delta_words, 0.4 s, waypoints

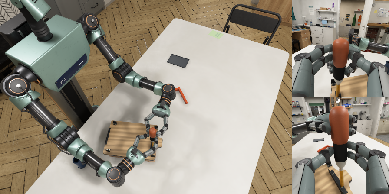R -17 873 348, 66 2 75, 75 -1 -66, 22, tips 0 -20 145, 12 20 146, -12 20 146. L -8 825 361, -37 0 -93, -93 -2 37, 27, tips 0 23 144, 12 -22 146, -12 -22 146. Base. Camera 1088, -4 83 56, 100 5 0

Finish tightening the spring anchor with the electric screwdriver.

R down 3 close 14t500532483i500473488m500474488 L left 1 down 2 near 1 tipaway 0 close 15t500469485i500526489m500527488 B500500500
